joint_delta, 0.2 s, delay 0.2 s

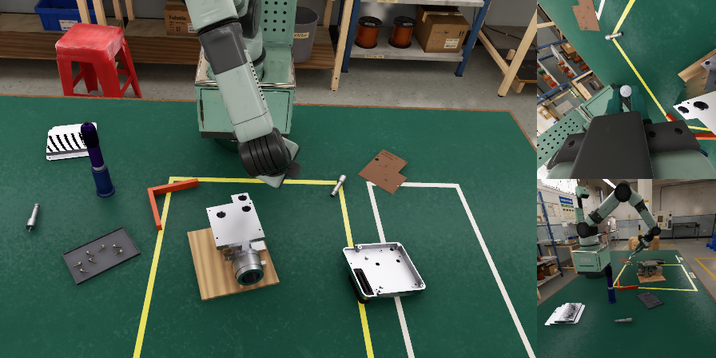R joints 12 50 28 101 2 69 -46, 353 97 188, -63 26 -73, 60 -43 -67, 19. Camera 1090 14 869, -72 4 -70, 1 100 5

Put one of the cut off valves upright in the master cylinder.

R601480585531442472241491
